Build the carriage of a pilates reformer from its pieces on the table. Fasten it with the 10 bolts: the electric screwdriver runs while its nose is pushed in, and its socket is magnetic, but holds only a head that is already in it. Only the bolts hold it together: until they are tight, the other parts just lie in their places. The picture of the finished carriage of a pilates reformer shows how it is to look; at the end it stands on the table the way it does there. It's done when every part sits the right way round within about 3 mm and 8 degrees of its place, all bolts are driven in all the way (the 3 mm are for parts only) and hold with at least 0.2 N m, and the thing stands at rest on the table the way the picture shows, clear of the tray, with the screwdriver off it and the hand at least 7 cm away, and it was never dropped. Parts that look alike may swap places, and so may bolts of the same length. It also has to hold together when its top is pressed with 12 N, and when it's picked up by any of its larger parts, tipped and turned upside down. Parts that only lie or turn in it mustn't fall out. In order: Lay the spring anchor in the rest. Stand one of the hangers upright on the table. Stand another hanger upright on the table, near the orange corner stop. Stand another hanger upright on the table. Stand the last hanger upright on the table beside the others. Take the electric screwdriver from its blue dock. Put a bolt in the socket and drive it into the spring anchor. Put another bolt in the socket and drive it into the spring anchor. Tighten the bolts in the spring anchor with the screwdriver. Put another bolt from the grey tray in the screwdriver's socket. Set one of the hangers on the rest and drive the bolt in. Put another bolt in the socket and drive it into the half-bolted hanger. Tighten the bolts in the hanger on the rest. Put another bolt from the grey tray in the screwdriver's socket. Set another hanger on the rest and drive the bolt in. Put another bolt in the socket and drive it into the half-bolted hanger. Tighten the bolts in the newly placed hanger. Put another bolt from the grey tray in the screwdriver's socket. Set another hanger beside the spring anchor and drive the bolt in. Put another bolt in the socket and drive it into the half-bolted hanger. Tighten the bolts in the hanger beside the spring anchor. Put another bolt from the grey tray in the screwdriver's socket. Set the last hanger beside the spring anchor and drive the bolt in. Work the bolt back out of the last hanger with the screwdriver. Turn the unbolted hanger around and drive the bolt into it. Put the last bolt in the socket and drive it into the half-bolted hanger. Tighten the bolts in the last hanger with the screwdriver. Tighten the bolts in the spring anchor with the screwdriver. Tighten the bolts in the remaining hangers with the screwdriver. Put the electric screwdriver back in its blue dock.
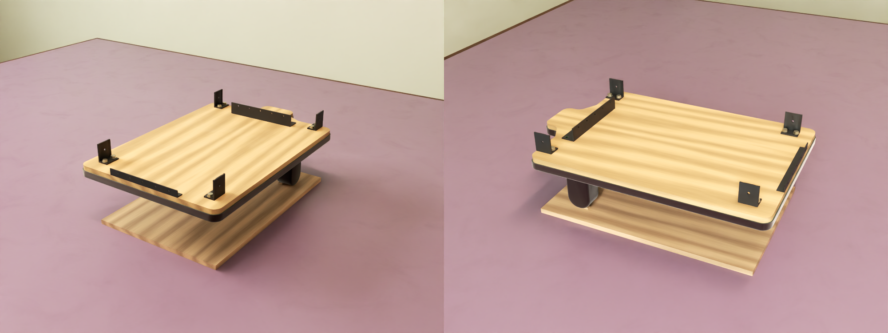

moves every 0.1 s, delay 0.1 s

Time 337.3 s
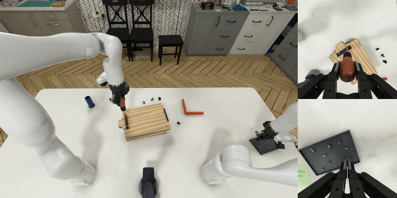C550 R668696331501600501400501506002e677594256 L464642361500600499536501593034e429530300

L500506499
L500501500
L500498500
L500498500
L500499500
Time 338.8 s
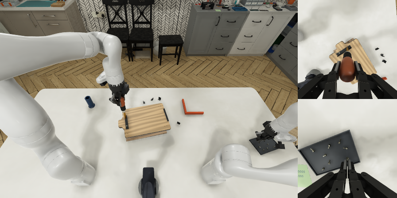C550 R668696331501600501400501506002e677594256 L464641361500600499536501593034e428530300

hold
hold
hold
hold
hold
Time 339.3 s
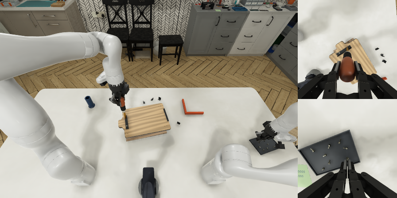C550 R668696331501600501400501506002e677594256 L464641361500600499536501593034e428530300

hold
hold
hold
hold
hold
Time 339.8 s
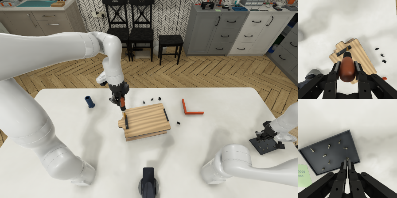C550 R668696331501600501400501506002e677594256 L464641361500600499536501593034e428530300

hold
hold
hold
hold
hold
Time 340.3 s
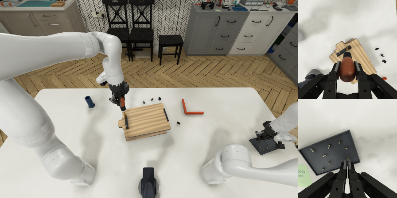C550 R668696331501600501400501506002e677594256 L464641361500600499536501593034e428530300

hold
hold
L500501500
L500506500
L500509500
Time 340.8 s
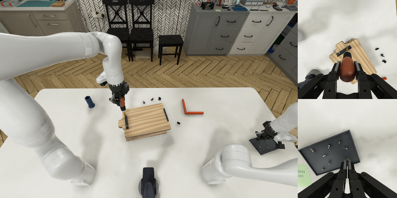C550 R668696331501600501400501506002e677594256 L464641361500600499536501593034e428530300

L500508500
L500506500
hold
L500507500
hold
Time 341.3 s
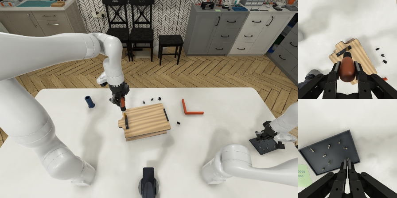C550 R668696331501600501400501506002e677594256 L465642361499600499536501593034e429530300

hold
L500508499
L500506500
L499501499
L499498499
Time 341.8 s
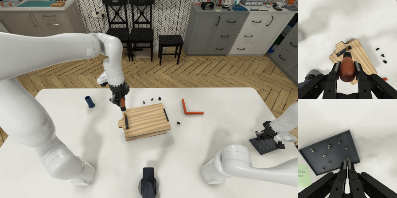C550 R668696331501600501400501506002e677594256 L465642361499600499536501593034e429530300

L499497499
L500499500
hold
hold
hold
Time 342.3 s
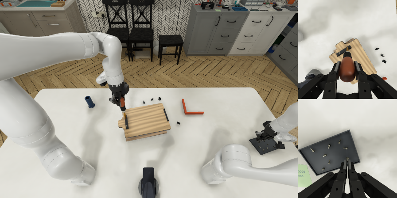C550 R668696331501600501400501506002e677594256 L464642361500600499536501593034e428530299

hold
hold
hold
hold
hold
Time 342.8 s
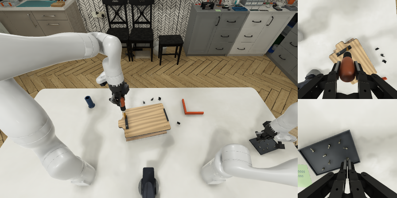C550 R668696331501600501400501506002e677594256 L464642361500600499536501593034e428530300

hold
hold
hold
hold
hold
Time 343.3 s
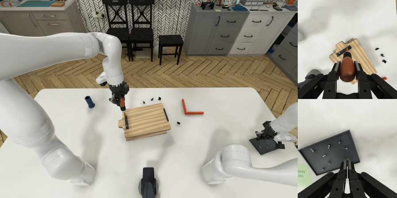C550 R668696331501600501400501506002e677594256 L464642361500600499536501593034e428530299

hold
hold
hold
hold
hold
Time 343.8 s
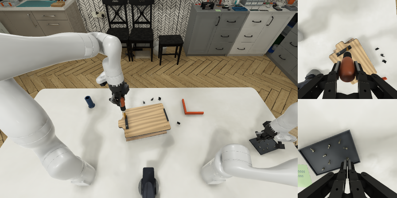C550 R668696331501600501400501506002e677594256 L464642361500600499536501593034e428530299

hold
hold
hold
hold
hold
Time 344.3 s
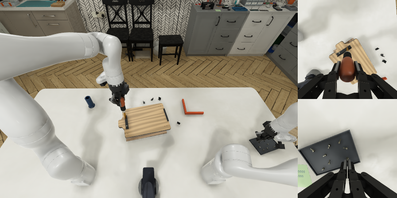C550 R668696331501600501400501506002e677594256 L464642361500600499536501593034e428530299

hold
hold
hold
hold
L500502500
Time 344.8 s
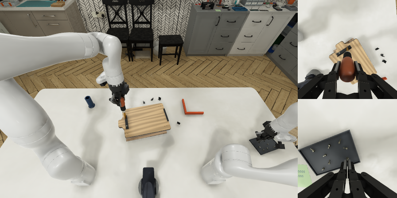C550 R668696331501600501400501506002e677594256 L464642361500600499536501593034e428530299

L500506500
L500507500
hold
L500503500
L500500500
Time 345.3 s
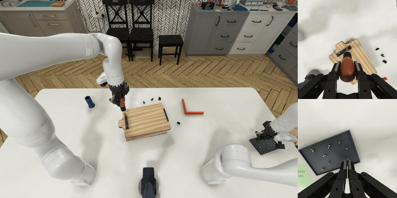C550 R668696331501600501400501506002e677594256 L464642361500600499536501593034e429530300

L500498500
L500499500
L500499500
hold
hold
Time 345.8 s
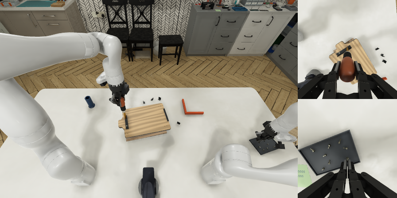C550 R668696331501600501400501506002e677594256 L464642361500600499536501593034e428530300

hold
hold
hold
hold
hold
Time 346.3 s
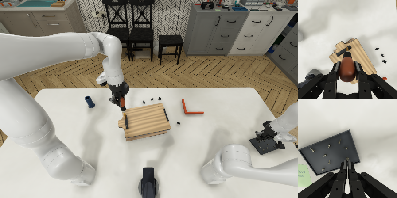C550 R668696331501600501400501506002e677594256 L464642361500600499536501593034e428530300

hold
hold
hold
hold
hold
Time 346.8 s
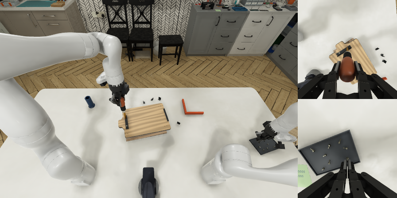C550 R668696331501600501400501506002e677594256 L464642361500600499536501593034e428530300

hold
hold
hold
hold
hold
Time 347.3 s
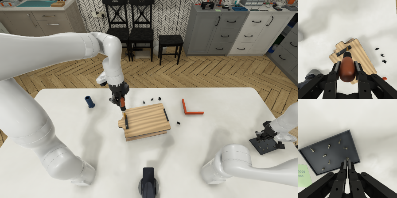C550 R668696331501600501400501506002e677594256 L464642361500600499536501593034e428530300

hold
hold
hold
hold
hold
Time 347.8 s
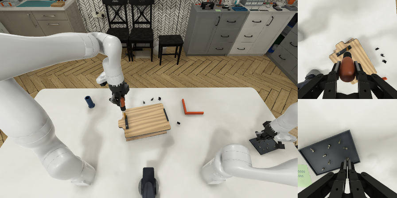C550 R668696331501600501400501506002e677594256 L464642361500600499536501593034e428530300

L500500500
L500503500
L501507500
hold
hold
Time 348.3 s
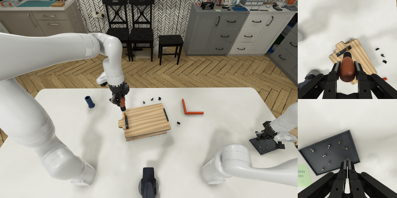C550 R668696331501600501400501506002e677594256 L465642361499600499536501593034e429530300

L500501499
L500498499
L500498499
L500499500
hold
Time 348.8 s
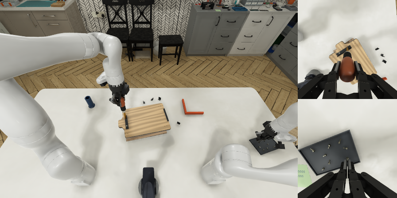C550 R668696331501600501400501506002e677594256 L465642361499600499536501593034e428530300

hold
hold
hold
hold
hold
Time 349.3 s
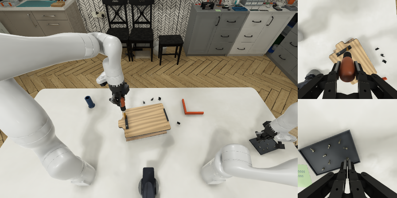C550 R668696331501600501400501506002e677594256 L464642361500600499536501593034e428530300

hold
hold
hold
hold
hold
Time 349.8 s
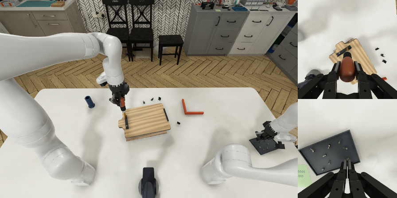C550 R668696331501600501400501506002e677594256 L465642361499600499536501593034e428530300

hold
hold
hold
hold
hold
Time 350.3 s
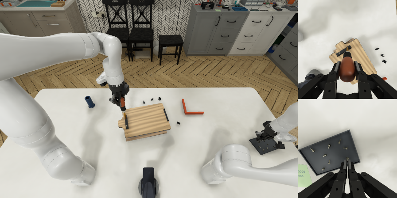C550 R668696331501600501400501506002e677594256 L464642361499600499536501593034e428530300

hold
hold
hold
hold
hold
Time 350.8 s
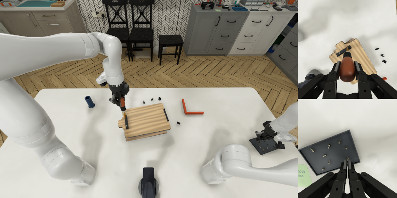C550 R668696331501600501400501506002e677594256 L464642361499600499536501593034e428530300

hold
hold
L500501500
L500505500
L501507500
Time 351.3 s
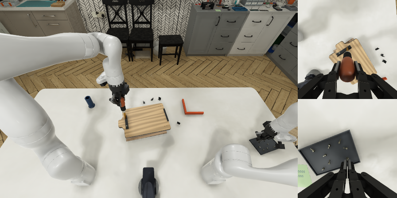C550 R668696331501600501400501506002e677594256 L464642361499600499536501593034e428530300

L501507500
L500503500
L500500500
L499498501
L500498501
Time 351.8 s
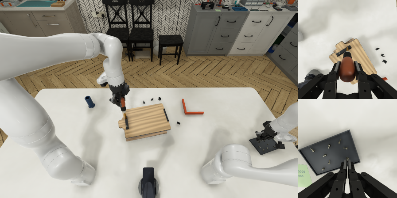C550 R668696331501600501400501506002e677594256 L465642361499600499536501593034e429530300

L500497501
hold
L500498500
hold
hold
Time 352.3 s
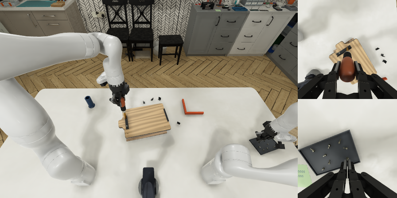C550 R668696331501600501400501506002e677594256 L465642361500600499536501593034e429530300

hold
hold
hold
hold
hold
